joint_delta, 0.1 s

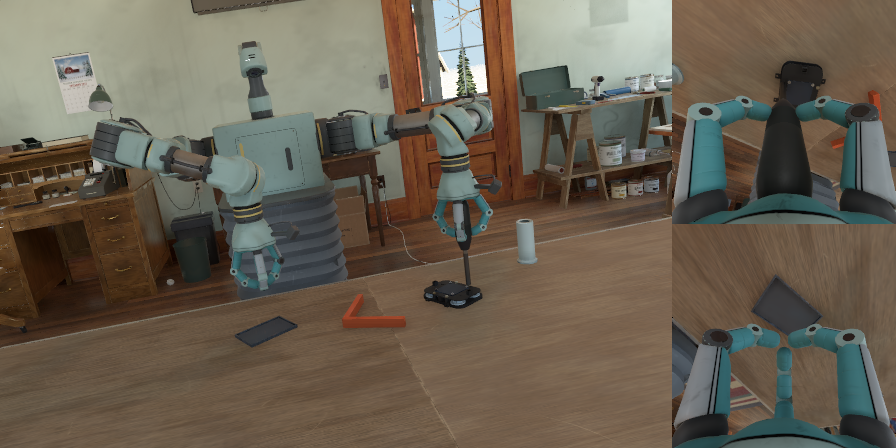R joints 107 18 -117 101 -100 79 -74, 478 -63 861, 0 -1 -100, 61 -79 1, 12, tips 0 -14 133, 12 7 133, -12 7 133. L joints 93 60 -91 96 -125 111 -24, 495 380 892, 0 1 -100, 91 -41 0, 30, tips 0 23 132, 20 -12 132, -20 -11 132. Torso joints 287. Base. Camera 1581 8 1247, -97 9 -24, 13 98 -15

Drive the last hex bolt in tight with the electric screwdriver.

R498497500493502501495501t500500500i499500500m500500500 L476498499494500478507485t500493496i487507492m512506493 B500500500
